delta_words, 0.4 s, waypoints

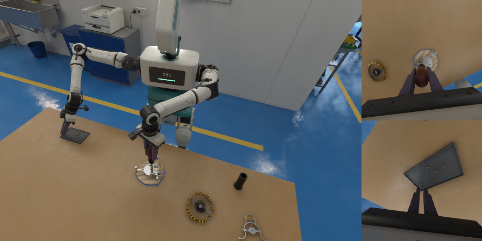R -667 922 816, -43 87 -26, 51 0 -86, 12. L -86 754 553, -1 100 0, -78 0 63, 35. Base. Camera 954, 5 68 73, 100 -7 0

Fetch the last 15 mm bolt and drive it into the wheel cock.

R right 0 L down 4 tipaway 0 close 10 B500500500
